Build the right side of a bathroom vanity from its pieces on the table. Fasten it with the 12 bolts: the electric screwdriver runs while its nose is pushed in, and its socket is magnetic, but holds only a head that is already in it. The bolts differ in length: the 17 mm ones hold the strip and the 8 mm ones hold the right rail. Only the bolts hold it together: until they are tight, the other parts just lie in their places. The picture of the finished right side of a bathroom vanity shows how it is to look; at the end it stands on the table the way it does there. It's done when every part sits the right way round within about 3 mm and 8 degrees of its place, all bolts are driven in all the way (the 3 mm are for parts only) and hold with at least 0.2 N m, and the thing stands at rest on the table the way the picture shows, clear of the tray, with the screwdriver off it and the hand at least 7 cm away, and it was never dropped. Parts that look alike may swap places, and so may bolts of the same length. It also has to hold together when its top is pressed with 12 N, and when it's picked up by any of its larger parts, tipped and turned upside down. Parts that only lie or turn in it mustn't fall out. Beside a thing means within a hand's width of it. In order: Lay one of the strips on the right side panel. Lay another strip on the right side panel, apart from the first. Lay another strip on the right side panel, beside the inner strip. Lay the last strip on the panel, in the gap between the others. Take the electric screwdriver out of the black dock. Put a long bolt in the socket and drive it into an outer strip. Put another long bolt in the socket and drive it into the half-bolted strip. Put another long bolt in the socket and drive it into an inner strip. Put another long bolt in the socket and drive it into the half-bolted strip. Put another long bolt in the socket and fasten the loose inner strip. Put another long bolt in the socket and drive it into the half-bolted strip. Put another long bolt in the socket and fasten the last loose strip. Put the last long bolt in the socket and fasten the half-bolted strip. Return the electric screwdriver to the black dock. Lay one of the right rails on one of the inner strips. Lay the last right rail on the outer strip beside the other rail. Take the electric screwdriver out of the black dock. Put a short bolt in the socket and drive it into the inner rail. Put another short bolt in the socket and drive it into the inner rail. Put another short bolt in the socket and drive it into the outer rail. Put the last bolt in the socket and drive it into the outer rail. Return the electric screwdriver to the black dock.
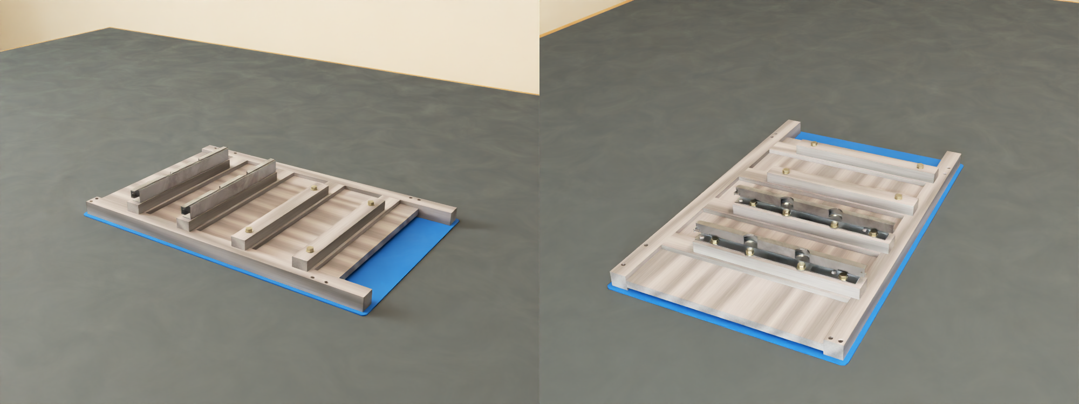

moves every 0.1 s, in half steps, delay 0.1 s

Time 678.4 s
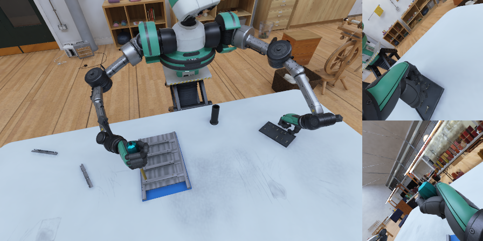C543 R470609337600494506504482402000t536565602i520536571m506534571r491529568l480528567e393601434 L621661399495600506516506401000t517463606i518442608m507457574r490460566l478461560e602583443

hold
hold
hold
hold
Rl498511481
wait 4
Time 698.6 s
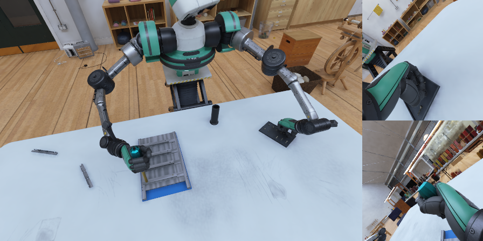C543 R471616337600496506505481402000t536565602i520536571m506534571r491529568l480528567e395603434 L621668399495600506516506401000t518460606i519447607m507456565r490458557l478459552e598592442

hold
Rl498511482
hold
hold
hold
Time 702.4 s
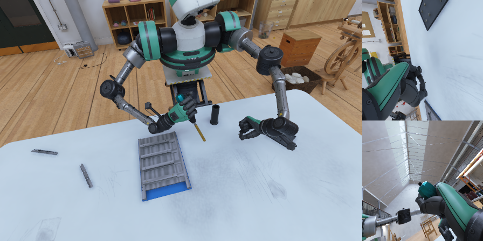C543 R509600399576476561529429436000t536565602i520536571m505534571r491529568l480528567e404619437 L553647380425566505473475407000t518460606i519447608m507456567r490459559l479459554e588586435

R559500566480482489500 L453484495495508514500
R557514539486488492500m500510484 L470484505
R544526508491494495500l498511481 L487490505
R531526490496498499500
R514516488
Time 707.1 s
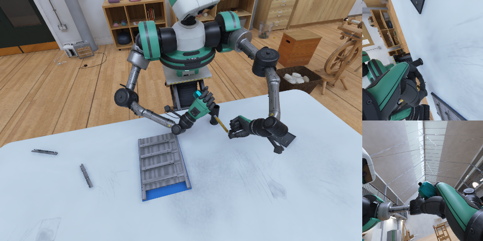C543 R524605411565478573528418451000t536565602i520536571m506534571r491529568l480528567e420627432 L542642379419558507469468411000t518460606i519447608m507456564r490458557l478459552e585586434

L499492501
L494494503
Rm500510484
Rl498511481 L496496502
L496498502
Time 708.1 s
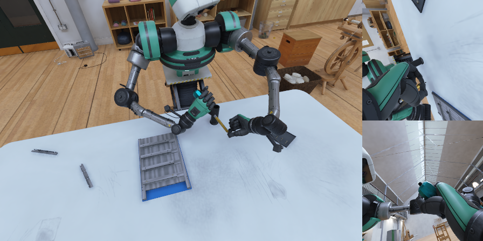C543 R524605411565479573528417451000t536565602i520536571m506534571r491529568l480528567e420627432 L541641379419558507468467411000t518460606i519447608m507455563r490457556l478458551e586585434

L499500501493492496500t499495497
L500498503488486492500e547482519
L500496503484482491500
L499496504483480492500
Rm499510484 L500494503482478499500
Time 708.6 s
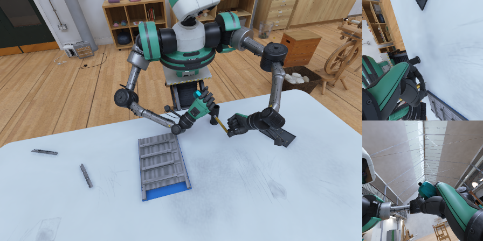C543 R524605411565479573528418451000t536565602i520536571m506534571r491529568l480528567e420628432 L541641379422562494475460412000t518460606i519447608m507455563r490457556l478458551e594583437

L500498506479476508500
L500500506478474512500
L500500506478474515500t500495498
Rl498511481 L500500503478474515500
L499500501478474515500
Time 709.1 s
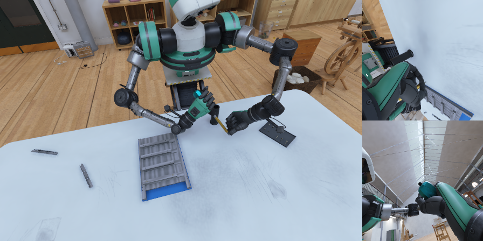C543 R524605411565479573528418451000t536565602i520536571m505534571r491529568l480528567e420627432 L541641379422554468496445417000t518460606i519447608m507455563r490457556l478458551e608582449

L499500501478472515500
Rm500510484 L499500501478472515500
L499500501476474514500t500496498
L500498503476474514500t500497499i501505497m500501502r500500501l500501501
R500498503 L500498503478474515500
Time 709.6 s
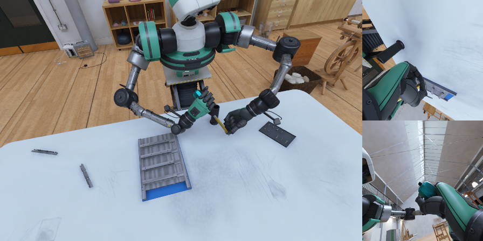C543 R524605411566479573528418451000t536565602i520536571m505534571r491529568l480528567e420627432 L540640378428535440523430432000t517460606i519447608m507455563r490457556l478458551e618586461

L500500503478472515500i501504497m500501503r500501502l501501502
Rl499511481 L499502504478472515500r500501502
L499502504479472514500l501500502
L497502503479474514500m500500501e511506526
Rt498508495 L497500500478474515500i501505497
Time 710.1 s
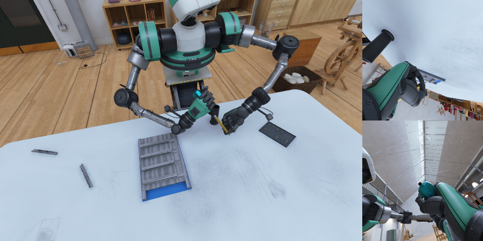C543 R524605411565479573528418451000t536565602i520536571m505534571r491529568l480528567e420627432 L541640377444510418548424458000t517460606i519447608m507456566r490458559l479459553e623589472

L497500500478474515500t500496498
Ri502509482 L497498500481474515500i501506497m500500499r499500499l500500499
L493498502489480509500t500495497i501507496m500499498r499499498l500500498
L496498502500486503500e493426458
L499498501507488498500m500499498r500499498l500499498e487414452
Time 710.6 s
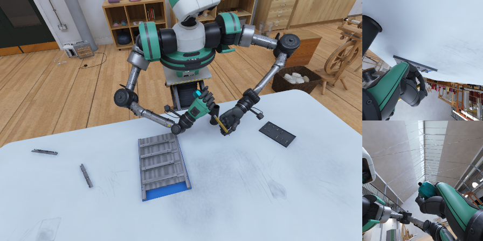C543 R524605411566479573528417451000t536565602i520536571m505534571r491529568l480528567e419628432 L541639377462492408563425480000t518460606i519448608m507455565r490458558l479459553e624588474

L504500501508490497500
L507504501507492495500m500500498
hold
hold
Rl498511481
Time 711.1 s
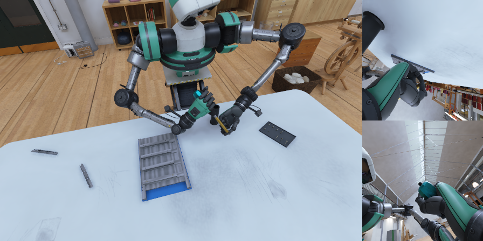C543 R524605411565479573528418451000t536565602i520536571m505534571r491529568l480528567e420628432 L542640377469498405563425481000t517460606i519448608m507455563r490457556l478458551e622573467

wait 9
Rl499511481
Rm500510484
hold
hold
Ri502509483
hold
Lt502494498
hold
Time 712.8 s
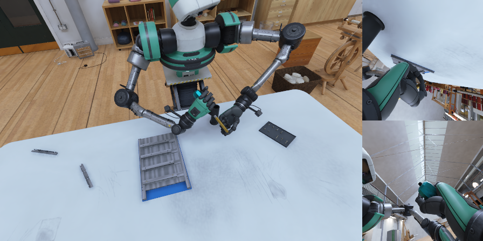C543 R524605411565479573528418451000t536565602i520536571m505534571r491529568l480528567e420628432 L542640377468498405563425481000t517460606i519448608m507455562r490457556l478458551e622573467

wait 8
Rl498511482
hold
Ri501509483
hold
hold
hold
Rt497509495
hold
Rl499511481
hold
hold
hold
hold
hold
Ri502509483
hold
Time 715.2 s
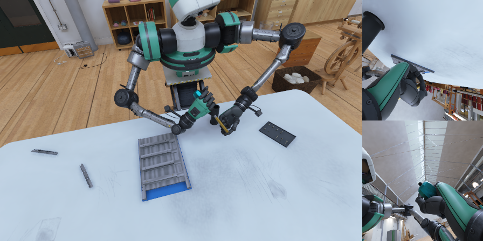C543 R524605411565479573528418451000t536565602i520536571m505534571r491529568l480528567e420628432 L542640377468498405563425481000t517460606i519447608m507455562r490457556l478458551e622573467

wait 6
Rl498511481
hold
L500500500t501496498i501504497
Lt500499500i500501500
Lt500501500i500499500
Lt500502500i500498500
Lt500503500i500497500
Lt500503500i499497500
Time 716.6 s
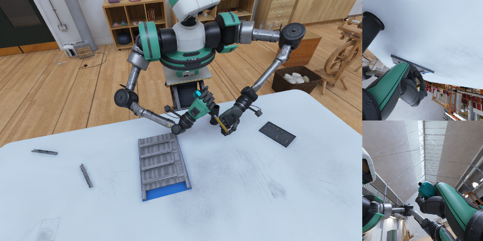C543 R524605411565479573528418451000t536565602i520536571m505534571r491529568l480528567e420628432 L542640377469498405563425481000t517460606i519447608m507455562r490457556l478458551e622573467

Rt498509494 Lt500503500i499496500m500500501r500500501l500500501
Rl499511481 Lm500501505r500501502l501502503
Lm500501506r500502506l500501503
Lm499500506r500501504l501502505
Lt500503500i499497500m499500506l500501503
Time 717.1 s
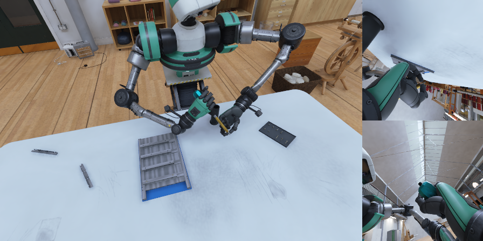C543 R524605411565479573528418451000t536565602i520536571m506534571r491529568l480528567e420628432 L542640377469498405563425481000t517464606i518442608m507456565r490458558l478459553e622573467

Rr498511482 Lm499500505r500500502
Lm500501504l500500502
Li500499500m500500502r500500502
L501500501r500500502
L505500507m500500501r500500502l500500502
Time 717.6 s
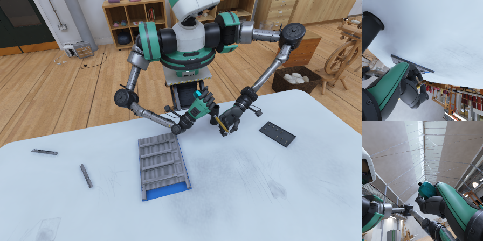C543 R524605411565479573528418451000t536565602i520536571m506534571r491529568l480528567e420628432 L542640377468498405563425481005t517467606i518438608m506457573r490459563l478461558e622573467

R499496501 L509502514
R492490506t497508494 L515508519r500501501
R485484508l498511481 L521512522r500501501
R482484505499502501500 L524514525
R477486498503504503500 L525508520503500500500
